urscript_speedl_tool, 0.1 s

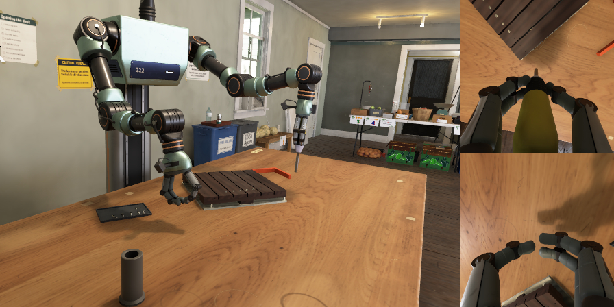R -111 338 860, 24 96 -18, -88 29 38, 5, tips 0 -12 129, 12 10 130, -12 10 130. L 262 190 1168, -4 100 1, 33 1 94, 23, tips 0 20 145, 12 -18 146, -12 -21 146. Base. Camera 1168, 1 21 98, 100 -5 0

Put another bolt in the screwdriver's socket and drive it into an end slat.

speedl(in_tool([-0.001, 0.004, -0.006, 0.00, 0.00, 0.00]), a=5) # right
rq_move(245) # right
set_thumb([0.000, 0.000, 0.000]) # right
set_index([0.000, 0.000, 0.000]) # right
set_middle([0.000, 0.000, 0.000]) # right
speedl(in_tool([0.008, 0.002, -0.005, 0.00, 0.00, 0.00]), a=5) # left
rq_move(238) # left
set_thumb([0.000, 0.000, 0.000]) # left
set_index([0.000, 0.000, 0.000]) # left
set_middle([0.000, 0.000, 0.000]) # left
set_base([-0.006, 0.001, 0.00])
